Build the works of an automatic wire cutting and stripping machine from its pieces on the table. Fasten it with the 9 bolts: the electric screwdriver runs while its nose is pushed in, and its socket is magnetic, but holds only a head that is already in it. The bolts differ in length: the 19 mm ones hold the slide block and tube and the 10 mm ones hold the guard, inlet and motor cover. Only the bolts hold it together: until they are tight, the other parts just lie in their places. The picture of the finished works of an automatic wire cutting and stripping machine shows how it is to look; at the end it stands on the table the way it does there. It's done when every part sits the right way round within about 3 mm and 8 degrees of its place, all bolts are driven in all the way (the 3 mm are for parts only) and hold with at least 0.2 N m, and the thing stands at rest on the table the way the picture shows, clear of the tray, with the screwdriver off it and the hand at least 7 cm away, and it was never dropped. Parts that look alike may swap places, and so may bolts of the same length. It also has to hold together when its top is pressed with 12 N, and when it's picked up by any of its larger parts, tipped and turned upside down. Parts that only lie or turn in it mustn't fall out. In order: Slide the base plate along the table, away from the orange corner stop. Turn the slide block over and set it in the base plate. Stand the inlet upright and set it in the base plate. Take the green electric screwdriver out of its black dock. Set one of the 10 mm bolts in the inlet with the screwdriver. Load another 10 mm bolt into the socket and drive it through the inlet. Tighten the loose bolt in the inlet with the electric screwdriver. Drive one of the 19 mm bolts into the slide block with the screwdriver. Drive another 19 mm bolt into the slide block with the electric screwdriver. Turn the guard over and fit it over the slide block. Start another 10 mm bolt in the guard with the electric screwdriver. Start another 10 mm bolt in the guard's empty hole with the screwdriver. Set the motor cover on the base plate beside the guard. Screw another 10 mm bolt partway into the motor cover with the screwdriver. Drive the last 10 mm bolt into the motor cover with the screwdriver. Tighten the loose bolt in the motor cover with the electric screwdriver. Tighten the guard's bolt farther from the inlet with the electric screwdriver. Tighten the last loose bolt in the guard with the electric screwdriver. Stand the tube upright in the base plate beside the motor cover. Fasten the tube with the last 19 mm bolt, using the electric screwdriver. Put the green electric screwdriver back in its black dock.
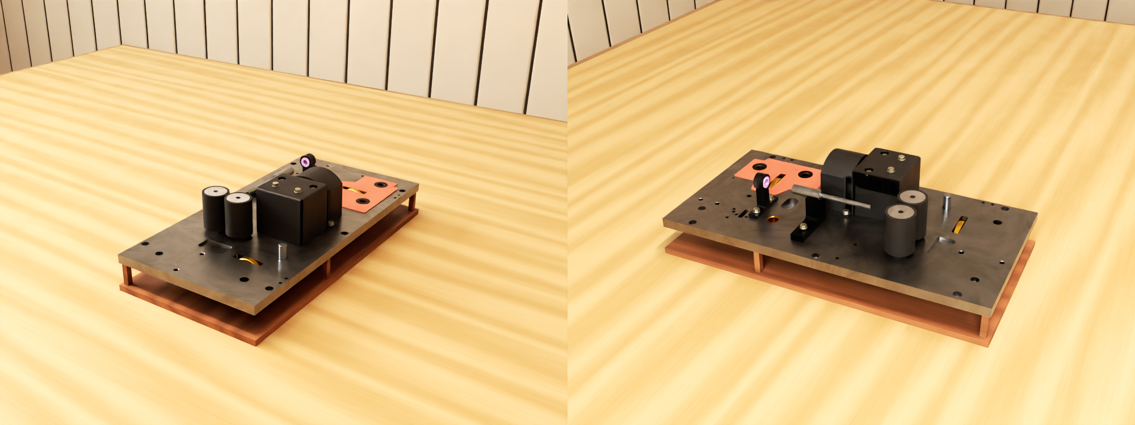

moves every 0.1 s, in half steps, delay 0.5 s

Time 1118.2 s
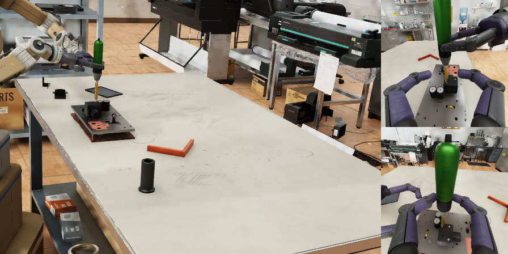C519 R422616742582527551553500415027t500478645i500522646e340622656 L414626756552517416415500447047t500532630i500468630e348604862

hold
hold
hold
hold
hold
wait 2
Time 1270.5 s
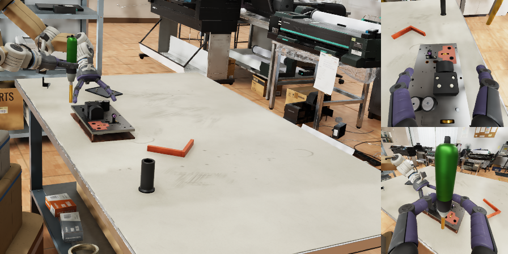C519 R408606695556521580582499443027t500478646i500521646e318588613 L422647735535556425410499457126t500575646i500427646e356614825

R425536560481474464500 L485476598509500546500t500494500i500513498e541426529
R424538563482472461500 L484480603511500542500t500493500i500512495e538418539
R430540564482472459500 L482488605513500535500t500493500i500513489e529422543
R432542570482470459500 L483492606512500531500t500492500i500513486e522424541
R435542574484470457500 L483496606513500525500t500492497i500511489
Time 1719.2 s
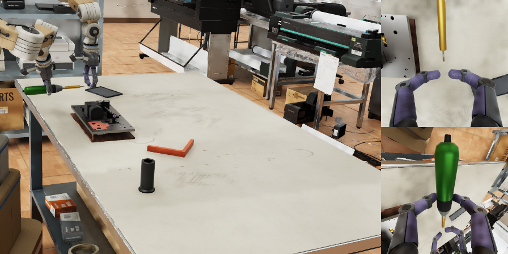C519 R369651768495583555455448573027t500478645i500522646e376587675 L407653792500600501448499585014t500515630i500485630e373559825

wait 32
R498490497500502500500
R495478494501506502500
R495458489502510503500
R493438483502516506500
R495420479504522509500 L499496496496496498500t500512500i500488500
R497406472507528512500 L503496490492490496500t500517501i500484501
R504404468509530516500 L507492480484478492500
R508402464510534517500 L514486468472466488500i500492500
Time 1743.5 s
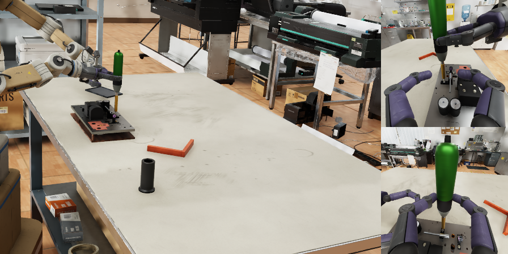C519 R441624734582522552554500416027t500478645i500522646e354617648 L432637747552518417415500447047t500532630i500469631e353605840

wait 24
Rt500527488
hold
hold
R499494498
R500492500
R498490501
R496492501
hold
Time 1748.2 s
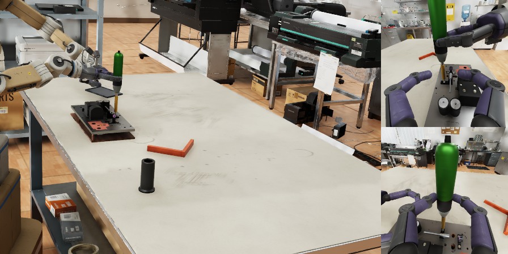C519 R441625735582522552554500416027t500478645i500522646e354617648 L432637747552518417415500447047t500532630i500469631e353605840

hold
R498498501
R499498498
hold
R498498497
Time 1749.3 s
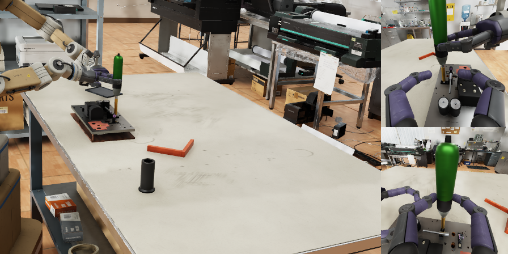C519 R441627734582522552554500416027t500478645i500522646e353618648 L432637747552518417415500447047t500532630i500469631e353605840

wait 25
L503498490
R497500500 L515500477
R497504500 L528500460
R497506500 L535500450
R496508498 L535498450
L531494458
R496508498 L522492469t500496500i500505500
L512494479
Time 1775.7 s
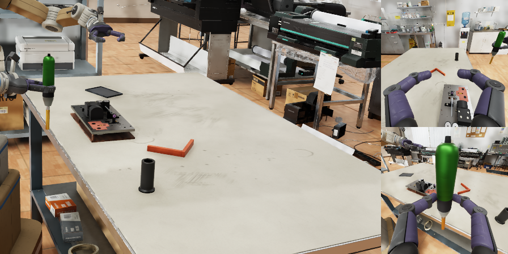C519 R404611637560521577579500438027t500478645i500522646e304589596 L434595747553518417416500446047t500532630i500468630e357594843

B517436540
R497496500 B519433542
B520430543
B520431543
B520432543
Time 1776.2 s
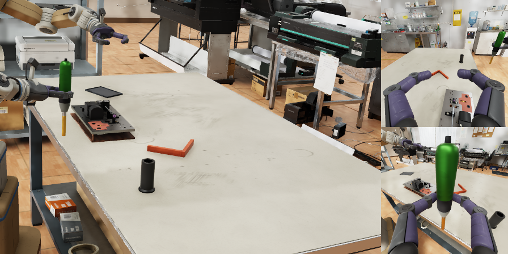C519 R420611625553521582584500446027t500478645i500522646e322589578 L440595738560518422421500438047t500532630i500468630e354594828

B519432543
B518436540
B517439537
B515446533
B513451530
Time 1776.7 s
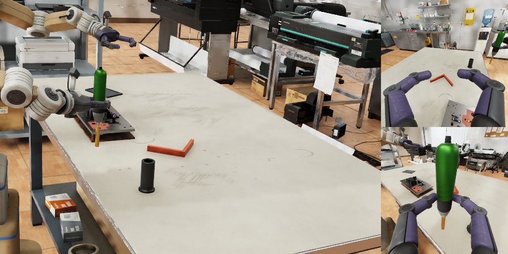C519 R448611611539521589591500460027t500478645i500522646e358589550 L451595726572518433431500427047t500532630i500468630e352594802

B510461525
B508469520
B506477514
B504487507
hold
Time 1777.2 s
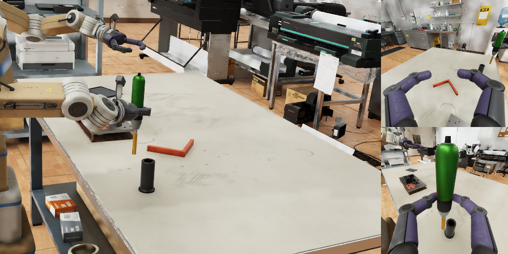C519 R475611601527521594596500472027t500478645i500522646e395589528 L462595715580518443442500419047t500532630i500468630e353594777

hold
hold
hold
hold
hold
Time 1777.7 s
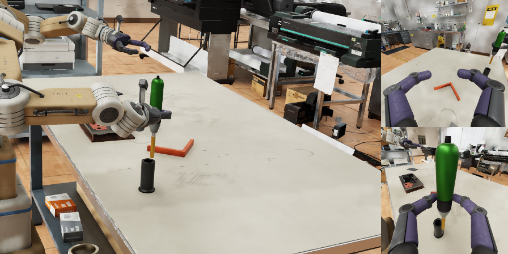C519 R486611599522521595597500477027t500478645i500522646e412589520 L467595712583518447446500416047t500532630i500468630e355594766

hold
hold
hold
hold
hold
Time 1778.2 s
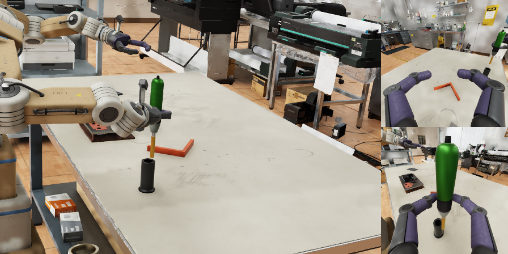C519 R486611599522521595597500477027t500478645i500522646e413589520 L467595712583518447446500416047t500532630i500468630e356594766

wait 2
L497504502
L497518502
L496540505
L493562508
L491574509500498500500
L493578508
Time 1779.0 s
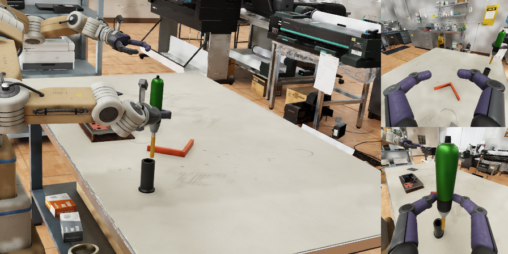C519 R485611599522521595597500477027t500478645i500522646e413589520 L467595712583518447446500416047t500532630i500468630e356594766

L495566504
L496544501
L496522501
L496508501
hold
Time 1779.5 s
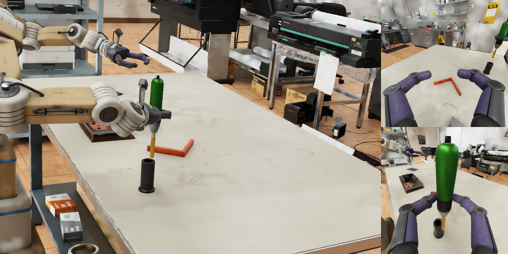C519 R485611599522521595597500477027t500478645i500522646e413589520 L466609714583518448447500415047t500532630i500468630e353600764

hold
hold
hold
hold
hold
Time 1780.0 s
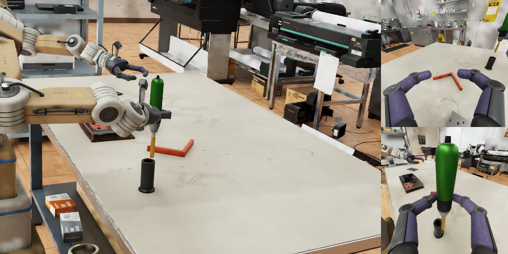C519 R485611599522521595597500477027t500478645i500522646e413589520 L466618714583518448447500415047t500532630i500468630e351605761

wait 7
R495496504
R494496509
R489498515
R487504522502500499500
R484514526
R486524525502498499500
R488534521
R495544514502500499500
R496554508i500459476
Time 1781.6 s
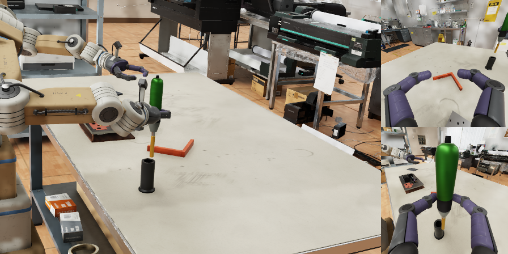C519 R485611601522521595597500477027t500478645i500522646e412590520 L466618714583518448447500415047t500532630i500468630e351605761

R495556504
R494548502
R496542501i500460477
R497528500
R497518500
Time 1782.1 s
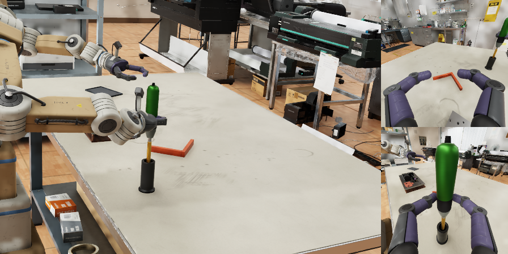C519 R483620606521520596598500478027t500478645i500522646e412594522 L466618714583518448447500415047t500532630i500468630e351605761

R497508500
hold
hold
hold
hold
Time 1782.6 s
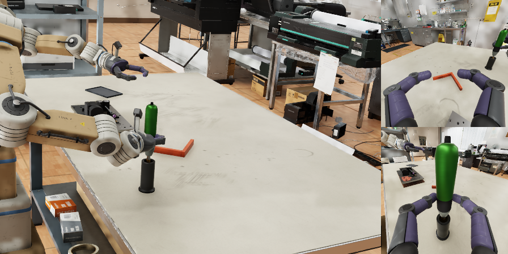C519 R482632607522519596598500478027t500478645i500521645e413598525 L466618714583518448447500415047t500532630i500468630e351605761

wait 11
R497496502
R497498502
R498500501
R498502501
R497502502502500499500
R496504501
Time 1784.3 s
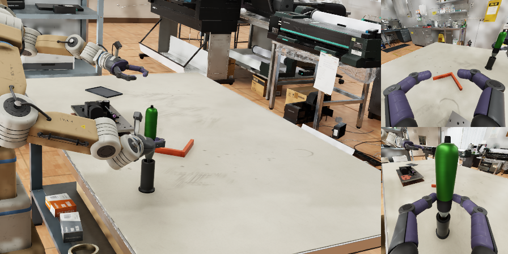C519 R482634607522519596598500478027t500478645i500521645e414599525 L466618714583518448447500415047t500532630i500468630e351605761

R496506501
R498506501
R498504501
R498506501
R497506500
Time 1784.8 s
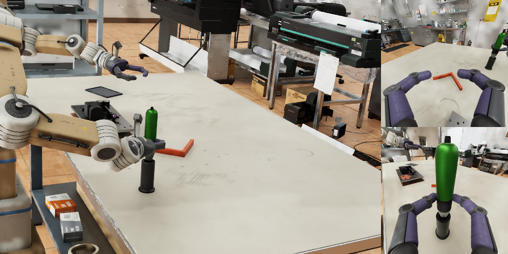C519 R483635607522519596598500478027t500478645i500521645e414600526 L466618714583518448447500415047t500532630i500468630e351605761

R497506500
R497504500
R497494500
R497494500
hold
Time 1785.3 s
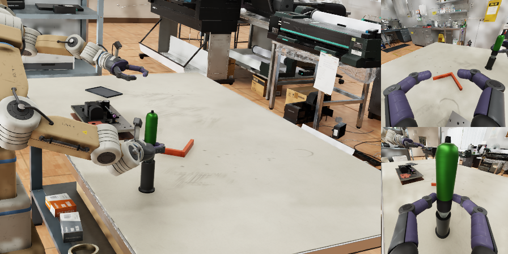C519 R483638607522519596598500478027t500478645i500521645e415601527 L466618714583518448447500415047t500532630i500468630e351605761

hold
hold
hold
hold
R497496502t500520492i500470486
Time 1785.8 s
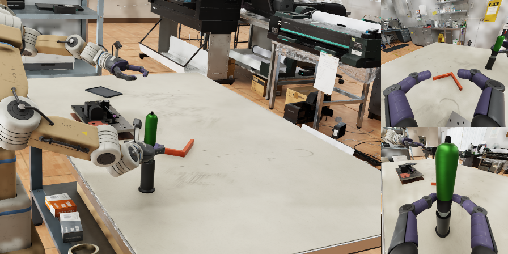C519 R483639607522519596598500478027t500478646i500521645e415601527 L466618714583518448447500415047t500532630i500468630e351605761

Rt500506498i500491497
Rt500499500i500501500
Rt500497500i500503500
Rt500495500i500505500
Rt500485500i500514500
Rt500487500i500514501
Rt500492500i500510501
Ri500504500
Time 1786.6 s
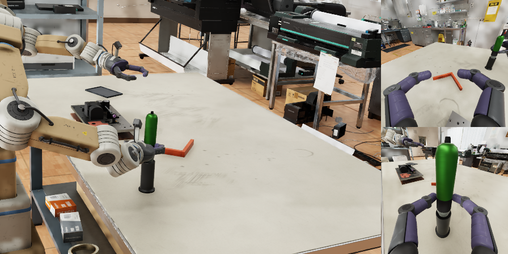C519 R483639607522519596598500478029t500477646i500522646e415601527 L466618714583518448447500415047t500532630i500468630e351605761

hold
hold
hold
hold
hold
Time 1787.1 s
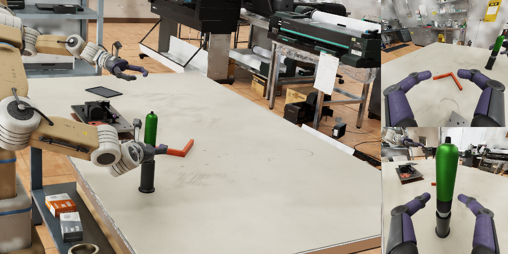C519 R483639607522518596598500478058t500462646i500537647e415601527 L466618714583518448447500415047t500532630i500468630e351605761

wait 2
R496496498t500493500i500507500
R495494494
R492490486
R491484474t500491500i500509500
R487478462t500494500i500506500
R487472452t500487500i500513500
R485470446
R485474449
R485478459
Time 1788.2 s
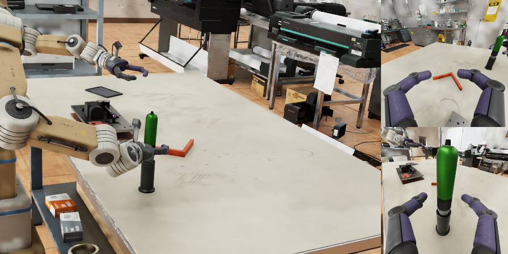C519 R482638605522518596598500478071t500456646i500544646e414600526 L466618714583518448447500415047t500532630i500468630e351605761

R489482471
R491486481
hold
hold
hold
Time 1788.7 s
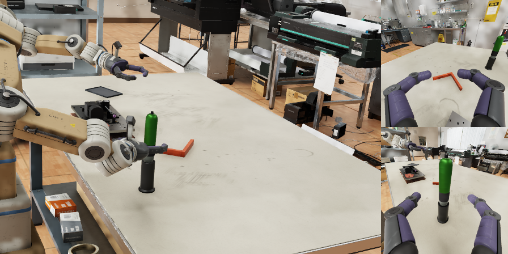C519 R479632592522519596597500478098t500442646i500557646e409594521 L466618714583518448447500415047t500532630i500468630e351605761

hold
hold
hold
hold
hold
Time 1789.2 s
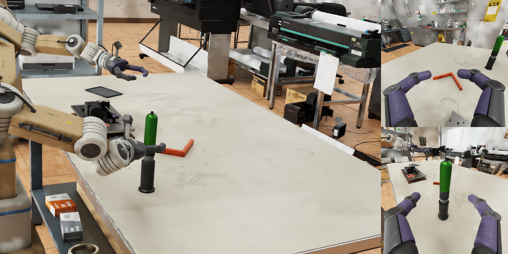C519 R478630589522519596598500478099t500442646i500557646e408592520 L466618714583518448447500415047t500532630i500468630e351605761

hold
hold
hold
hold
hold
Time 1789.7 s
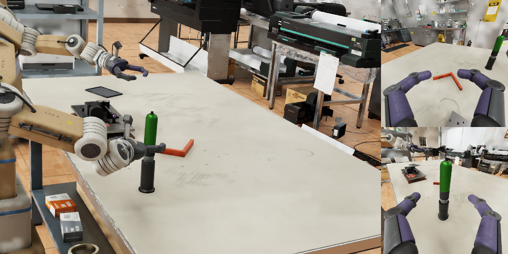C519 R478630589522518596598500478099t500442646i500557646e408592520 L466618714583518448447500415047t500532630i500468630e351605761

done
